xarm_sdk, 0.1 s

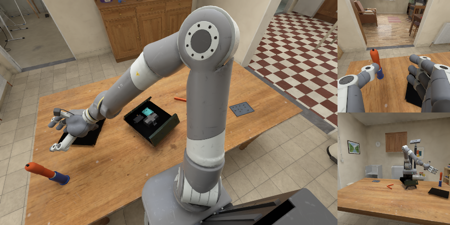R 452 419 269, 16 87 -46, 98 -19 0, 75, tips 0 -50 176, 30 48 178, 0 48 178, -30 48 178. Base. Camera 9 124 782, 56 -26 -79, -42 -91 0
arm.set_servo_cartesian([452.4, 419.2, 268.5, -179.9, -62.5, 79.2])
arm.set_gripper_position(419)
arm.move_thumb(0.0, -49.9, 175.7)
arm.move_index(30.3, 47.9, 178.0)
arm.move_middle(0.0, 48.5, 178.1)
arm.move_ring(-30.3, 48.3, 177.9)
base.move(0.0, 0.0, 0.0)

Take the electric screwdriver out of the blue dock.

arm.set_servo_cartesian([441.0, 430.3, 259.5, -180.0, -69.3, 85.8])
arm.set_gripper_position(423)
arm.move_thumb(0.0, -50.3, 175.9)
arm.move_index(30.3, 48.3, 178.0)
arm.move_middle(0.0, 48.9, 178.2)
arm.move_ring(-30.3, 48.8, 178.0)
base.move(0.3, 0.0, 0.0)
